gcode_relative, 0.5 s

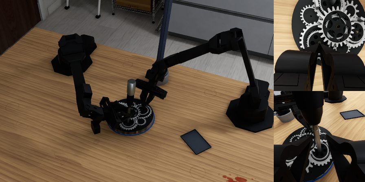R 351 2 92, -68 56 -48, 66 75 -5, 30. L 244 27 43, 37 -15 -92, -4 -99 15, 0. Camera 1323 502 1231, -66 -31 -68, -41 91 -1

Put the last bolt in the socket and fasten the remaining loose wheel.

T1 G91 G1 X-4.2 Y1.3 Z0.0 A-1.9 B-5.1 C-24.7 S29.9
